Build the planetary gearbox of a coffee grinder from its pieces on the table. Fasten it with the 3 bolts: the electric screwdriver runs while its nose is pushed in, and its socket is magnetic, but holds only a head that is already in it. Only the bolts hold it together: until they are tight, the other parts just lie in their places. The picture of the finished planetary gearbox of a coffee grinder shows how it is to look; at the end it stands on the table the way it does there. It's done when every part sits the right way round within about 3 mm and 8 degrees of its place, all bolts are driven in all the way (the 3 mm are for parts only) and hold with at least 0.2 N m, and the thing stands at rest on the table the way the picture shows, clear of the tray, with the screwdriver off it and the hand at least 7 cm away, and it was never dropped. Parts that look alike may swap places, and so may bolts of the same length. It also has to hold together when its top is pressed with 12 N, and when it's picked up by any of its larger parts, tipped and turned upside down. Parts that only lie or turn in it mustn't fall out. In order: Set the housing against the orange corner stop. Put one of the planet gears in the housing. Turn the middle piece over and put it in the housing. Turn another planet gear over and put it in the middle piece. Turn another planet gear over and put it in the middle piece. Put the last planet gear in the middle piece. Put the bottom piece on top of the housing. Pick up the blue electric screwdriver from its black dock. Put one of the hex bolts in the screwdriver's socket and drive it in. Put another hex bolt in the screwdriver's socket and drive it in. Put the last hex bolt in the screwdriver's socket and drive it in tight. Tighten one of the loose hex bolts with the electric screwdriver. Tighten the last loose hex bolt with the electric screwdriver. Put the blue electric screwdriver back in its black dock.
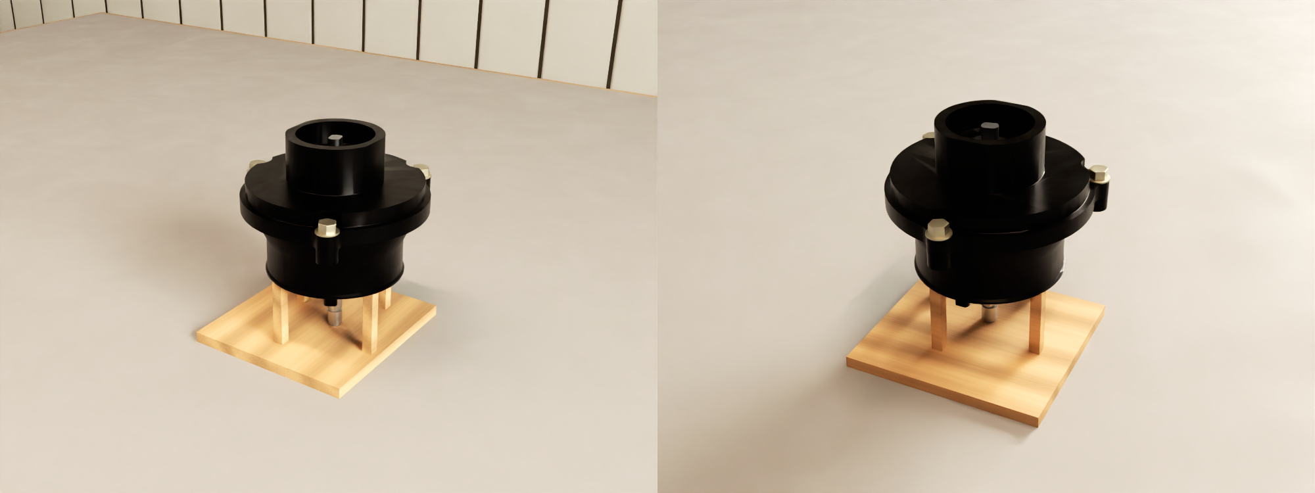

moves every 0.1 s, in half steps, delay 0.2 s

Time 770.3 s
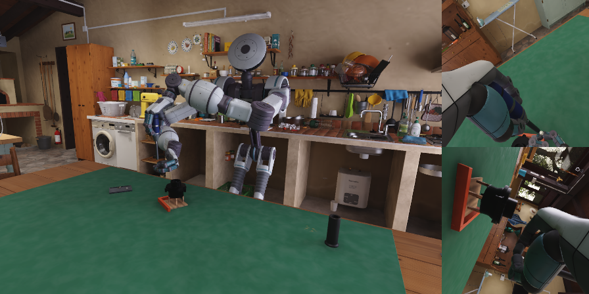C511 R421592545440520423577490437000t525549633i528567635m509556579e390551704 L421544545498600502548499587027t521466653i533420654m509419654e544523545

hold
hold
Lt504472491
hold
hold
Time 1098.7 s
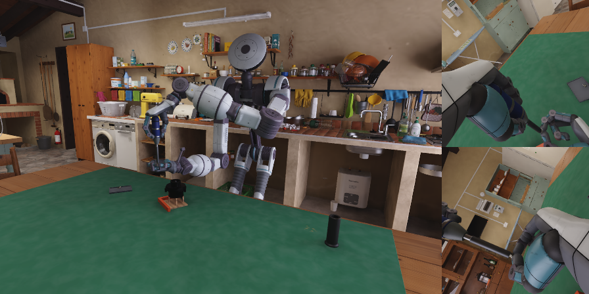C511 R423586544511480403401503489000t524550633i528568635m509556579e497618697 L422547545498600497586503551026t522466653i533420655m509419654e554531544

L498500504500538500500t501472491e510496497
L494500499502538499500
L496500495502538499500
L503502498501538502500
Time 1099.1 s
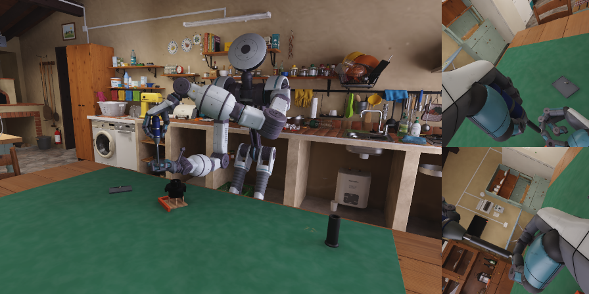C511 R423586544511480403401503489000t524550633i528568635m509556579e497618697 L422547545497600498597503525026t522466653i533420655m509419654e557531543

L503500500501538502500
L504498499501526502500
hold
L501500502500502500500
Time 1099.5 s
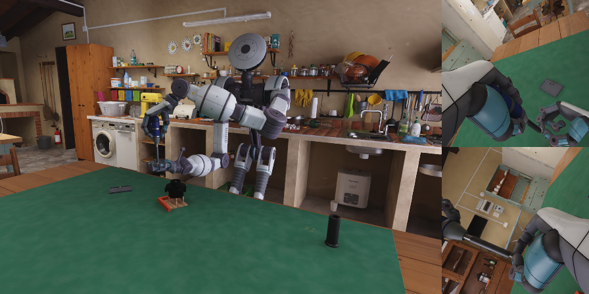C511 R423586544511480403401503489000t524550633i528568635m509556579e497618697 L422547545497600499600503500026t521466653i533420655m509418654e557531543

hold
hold
hold
hold
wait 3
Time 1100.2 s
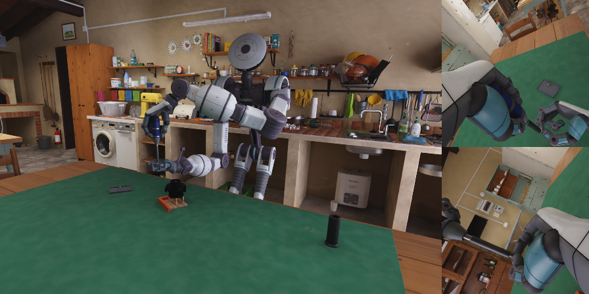C511 R423586544511480403401503489000t524550633i528568635m509556579e497618697 L423547545496600500600504496026t521466653i533420655m509418654e557531543

hold
hold
hold
L501498502
L501496502
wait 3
Li499512496
hold
hold
